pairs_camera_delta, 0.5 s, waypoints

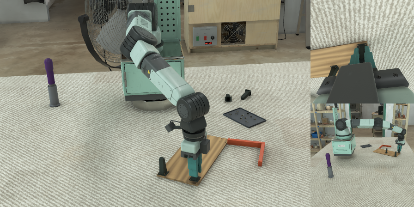R 125 209 1415, 7 89 45, -45 43 -78, 16. Camera 840, -4 -91 -42

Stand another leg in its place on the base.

position x=-1 y=+9 z=+4 grip=-15
